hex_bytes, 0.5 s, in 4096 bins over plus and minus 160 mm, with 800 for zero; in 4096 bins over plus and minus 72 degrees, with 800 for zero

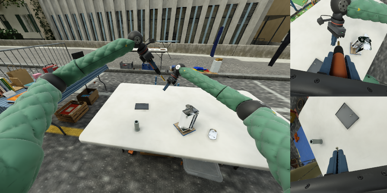R 171 431 744, -54 83 -17, 41 43 80, 2. L 65 209 681, 58 79 19, 30 1 -95, 30. Base. Camera 685, 0 56 83, 100 0 0

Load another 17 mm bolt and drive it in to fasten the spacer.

6A27A453F8608A3440FF394186BA3B800800800FFF800800800
